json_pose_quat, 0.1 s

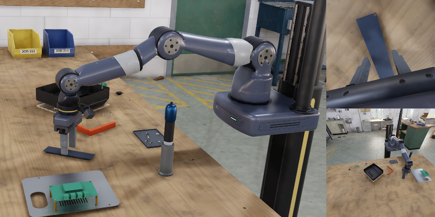R 740 10 28, -1 0 -100, 59 81 0, 50. Base. Camera 1031 1359 664, -39 -86 -33, -92 39 8
{"arm": {"position": [0.740, 0.010, 0.028], "rotation": [0.003, -0.311, -0.950, 0.001], "gripper": 0.050}, "base": [0.000, 0.000, 0.000]}

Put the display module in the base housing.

{"arm": {"position": [0.739, 0.010, 0.028], "rotation": [0.002, -0.311, -0.950, 0.000]}}
